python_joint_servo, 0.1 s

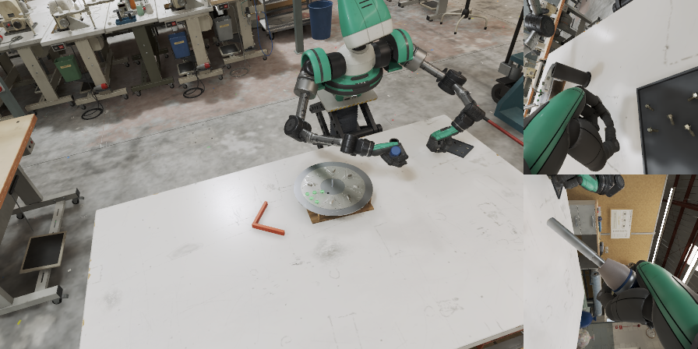R joints 62 34 -32 82 101 -47 -101, 708 -107 160, 77 35 -52, -17 92 36, 0, tips 36 64 103, 20 36 70, 6 35 70, -9 31 66, -21 29 64. L joints 61 44 -44 87 98 -87 -101, 539 167 10, 26 -18 -95, 57 82 0, 0, tips 18 -40 106, 19 -52 107, 6 -45 63, -10 -43 56, -22 -42 51. Torso joints 151. Base. Camera 1562 -770 1064, -75 12 -66, 26 96 -13
right.servo_j([1.076, 0.595, -0.559, 1.425, 1.763, -0.825, -1.766])
right.gripper.move(0.000)
right.move_thumb(0.036, 0.064, 0.103)
right.move_index(0.020, 0.036, 0.070)
right.move_middle(0.006, 0.035, 0.070)
right.move_ring(-0.009, 0.031, 0.066)
right.move_little(-0.021, 0.029, 0.064)
left.servo_j([1.071, 0.772, -0.767, 1.521, 1.713, -1.524, -1.756])
left.gripper.move(0.000)
left.move_thumb(0.018, -0.040, 0.106)
left.move_index(0.019, -0.052, 0.107)
left.move_middle(0.006, -0.045, 0.063)
left.move_ring(-0.010, -0.043, 0.056)
left.move_little(-0.022, -0.042, 0.051)
torso.move(0.151)
base.move(0.000, 0.000, 0.000)

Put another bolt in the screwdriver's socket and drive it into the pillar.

right.servo_j([1.119, 0.451, -0.583, 1.274, 1.787, -0.845, -1.778])
right.move_thumb(0.034, 0.066, 0.102)
right.move_index(0.021, 0.045, 0.057)
right.move_middle(0.005, 0.043, 0.055)
right.move_ring(-0.011, 0.041, 0.050)
right.move_little(-0.022, 0.039, 0.048)
left.servo_j([1.031, 0.772, -0.750, 1.575, 1.690, -1.435, -1.739])
left.move_thumb(0.018, -0.045, 0.103)
left.move_index(0.020, -0.048, 0.105)
left.move_little(-0.021, -0.041, 0.052)
